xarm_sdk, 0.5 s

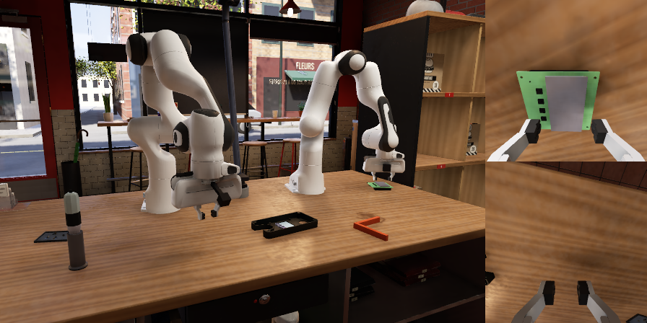R 570 -310 140, -1 -1 -100, 18 -98 1, 26. L 153 740 53, -1 -2 -100, 42 91 -2, 60. Camera 1410 -541 451, -91 36 -18, 37 93 0
right.set_servo_cartesian([570.4, -309.8, 140.3, 179.7, 0.4, 10.3])
right.set_gripper_position(280)
left.set_servo_cartesian([152.7, 740.1, 53.1, -179.0, 0.1, 155.2])
left.set_gripper_position(641)

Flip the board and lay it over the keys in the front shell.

left.set_servo_cartesian([149.4, 741.2, 34.9, -179.1, 0.0, 155.2])
